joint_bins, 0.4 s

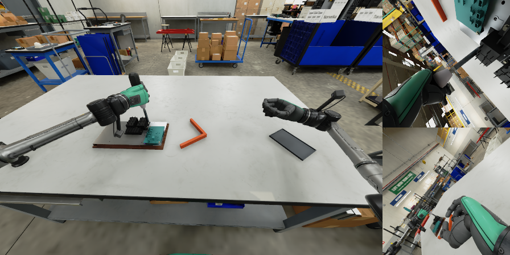R joints 59 41 -25 48 140 -84 0, 611 -273 148, -33 94 7, 94 33 0, 3, tips 17 34 107, 18 60 108, 6 43 74, -10 41 66, -21 39 60. L joints 72 61 -65 106 5 -30 -20, 707 251 163, 91 40 -11, -39 91 13, 0, tips 15 -62 116, 21 -47 118, 3 -28 113, -10 -35 72, -23 -36 70. Torso joints 151. Base. Head 2 29. Camera 200 2 433, 73 2 -69, 3 -100 -1

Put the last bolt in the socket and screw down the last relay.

128 128 128 128 128 128 128 7 128 128 128 128 128 128 128 128 128 128 128 128 128 128 128 126 127 129 127 126 129 129 1 128 128 128 128 128 128 128 128 128 128 128 128 128 128 128 128 128 128 128 128 128
